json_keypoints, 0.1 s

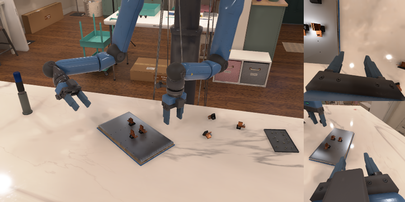R 496 -352 138, 40 78 -48, 91 -30 27, 58. L 405 26 71, 0 -1 -100, -76 66 -1, 62. Camera 1369 166 747, -83 -20 -52, -24 97 0
{"right": {"points": [448.5, -445.3, 195.8, 460.6, -340.0, 127.3, 532.1, -363.4, 148.6]}, "left": {"points": [404.5, 27.0, 190.5, 373.7, 52.5, 70.2, 435.5, -1.2, 70.9]}}

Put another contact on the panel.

{"right": {"points": [448.6, -445.1, 195.8, 460.7, -339.8, 127.3, 532.2, -363.2, 148.6]}, "left": {"points": [400.9, 76.8, 186.6, 370.6, 104.1, 66.5, 431.0, 48.8, 66.6]}}
